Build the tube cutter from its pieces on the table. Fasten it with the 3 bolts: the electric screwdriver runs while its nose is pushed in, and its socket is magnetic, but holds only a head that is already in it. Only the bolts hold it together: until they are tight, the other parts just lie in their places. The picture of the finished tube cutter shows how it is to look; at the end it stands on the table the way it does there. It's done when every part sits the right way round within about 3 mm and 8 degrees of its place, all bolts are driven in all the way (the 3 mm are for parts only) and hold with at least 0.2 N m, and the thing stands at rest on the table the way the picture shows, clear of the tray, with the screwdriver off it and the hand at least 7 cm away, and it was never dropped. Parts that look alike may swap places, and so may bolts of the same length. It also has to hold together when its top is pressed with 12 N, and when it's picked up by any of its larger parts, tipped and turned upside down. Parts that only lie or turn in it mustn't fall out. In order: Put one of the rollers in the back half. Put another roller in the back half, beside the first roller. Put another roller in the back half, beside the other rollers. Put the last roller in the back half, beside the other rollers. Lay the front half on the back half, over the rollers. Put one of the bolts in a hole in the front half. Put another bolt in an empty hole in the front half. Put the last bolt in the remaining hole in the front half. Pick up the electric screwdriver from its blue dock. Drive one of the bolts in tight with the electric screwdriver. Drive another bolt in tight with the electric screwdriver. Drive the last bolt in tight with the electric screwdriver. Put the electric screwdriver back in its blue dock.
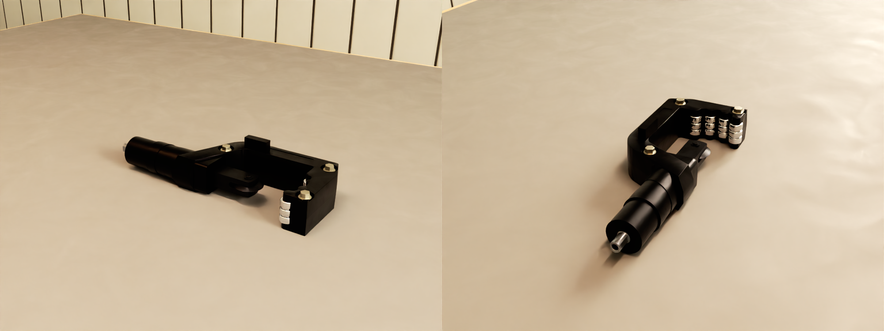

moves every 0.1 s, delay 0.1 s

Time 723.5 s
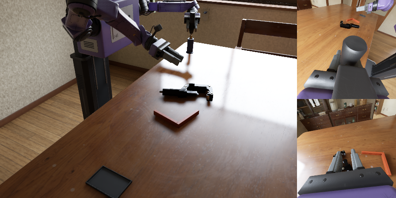C532 R532610495582537457453500412030e446542464 L562616621489541409401500512036e489597698

L500507500
L499508500
L499508500
L499508500
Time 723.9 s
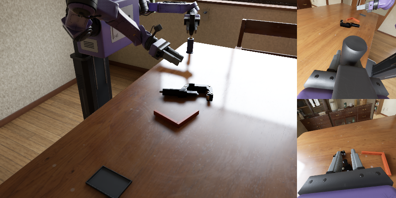C532 R532610495582537457453500412030e446542464 L562618621489541409401500512036e488597698

L500508500
L500506500
hold
hold
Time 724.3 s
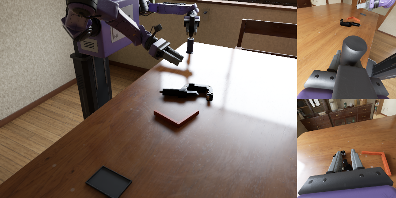C532 R532610495582537457453500412030e446542464 L562621621489541409401500512036e488597698

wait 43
L500500500
L500501500
L500503501
L500506501
